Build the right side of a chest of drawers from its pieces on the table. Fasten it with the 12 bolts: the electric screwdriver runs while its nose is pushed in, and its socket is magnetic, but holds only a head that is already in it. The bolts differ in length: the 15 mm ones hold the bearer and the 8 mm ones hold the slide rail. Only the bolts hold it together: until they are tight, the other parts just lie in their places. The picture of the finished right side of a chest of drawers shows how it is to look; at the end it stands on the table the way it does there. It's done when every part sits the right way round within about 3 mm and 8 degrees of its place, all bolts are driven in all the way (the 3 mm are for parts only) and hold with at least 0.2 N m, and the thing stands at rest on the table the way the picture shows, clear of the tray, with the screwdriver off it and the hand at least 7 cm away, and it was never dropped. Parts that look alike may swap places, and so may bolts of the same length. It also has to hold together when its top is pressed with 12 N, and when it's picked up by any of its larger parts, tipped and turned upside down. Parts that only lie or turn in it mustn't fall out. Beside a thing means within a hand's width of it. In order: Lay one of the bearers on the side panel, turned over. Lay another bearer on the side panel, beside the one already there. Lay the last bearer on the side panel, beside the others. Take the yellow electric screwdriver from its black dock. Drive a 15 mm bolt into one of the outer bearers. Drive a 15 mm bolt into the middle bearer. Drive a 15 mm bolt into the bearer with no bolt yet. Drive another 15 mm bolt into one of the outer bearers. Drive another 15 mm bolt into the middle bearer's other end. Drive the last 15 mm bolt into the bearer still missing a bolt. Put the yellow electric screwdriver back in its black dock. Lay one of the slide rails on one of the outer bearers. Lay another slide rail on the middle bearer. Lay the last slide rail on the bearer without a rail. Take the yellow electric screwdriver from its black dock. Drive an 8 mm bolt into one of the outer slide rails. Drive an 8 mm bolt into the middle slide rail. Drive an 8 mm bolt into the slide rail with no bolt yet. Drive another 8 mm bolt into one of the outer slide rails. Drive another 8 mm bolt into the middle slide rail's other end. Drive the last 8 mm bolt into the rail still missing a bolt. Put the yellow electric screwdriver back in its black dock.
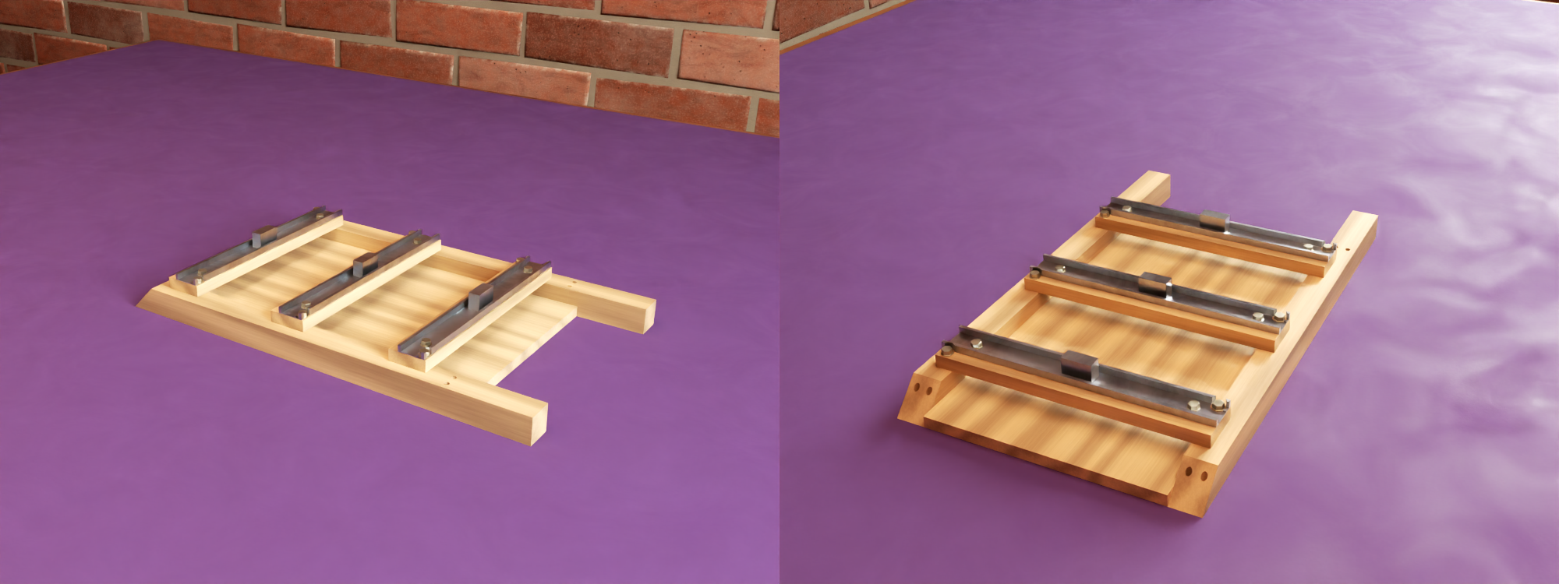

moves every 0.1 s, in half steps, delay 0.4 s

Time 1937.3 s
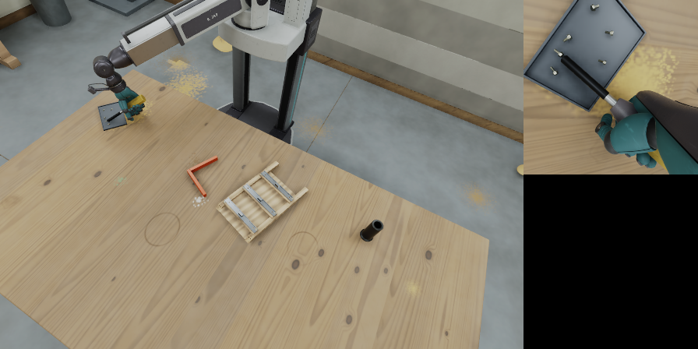C557 R386728462545558432499576565000t535564602i519531573m506528574r492526569l480528570e388670491

Rm500501499
hold
Rl502498477
hold
hold
hold
hold
hold
Rm500500499
hold
hold
Rr499503486
hold
Rm500499498
hold
hold
Ri501499491l503499477
hold
hold
hold
Rm499500499
hold
hold
hold
Rr500504487
Ri500499491m501501499l502498477
hold
hold
hold
Rm500500499
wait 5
Rl503499477
R498500498500500500500
R496500496m500499499
R494500496
R494498498
R492498498
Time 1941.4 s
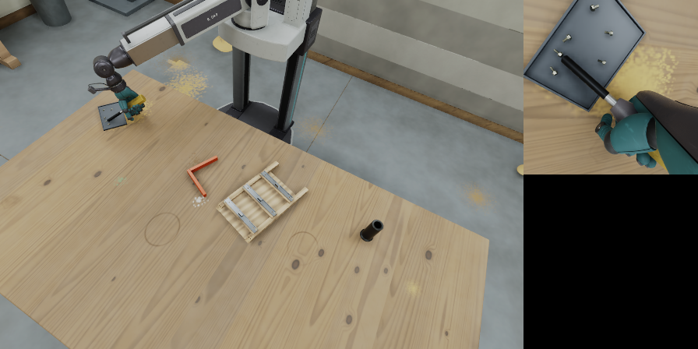C557 R386728461545558432499576565000t535564602i519531573m506529574r492526569l480528570e388671491

R492498496
R490500497
R490500497m500500498r499504487l502498477
R492500496
